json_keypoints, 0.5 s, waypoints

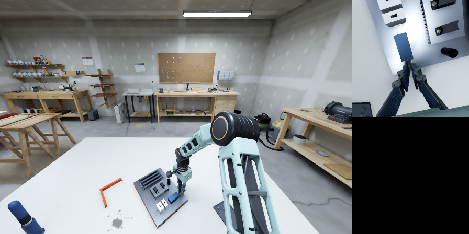R 508 103 39, -1 2 -100, 78 63 1, 10. Base. Camera 12 135 721, 93 0 -37, 0 -100 0
{"arm": {"points": [508.5, 99.7, 159.1, 496.1, 93.1, 39.0, 519.4, 112.1, 39.3]}, "base": [0.0, 0.0, 0.000]}

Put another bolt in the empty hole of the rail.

{"arm": {"points": [509.7, 96.7, 172.6, 497.1, 90.0, 52.5, 520.8, 109.1, 52.8]}}
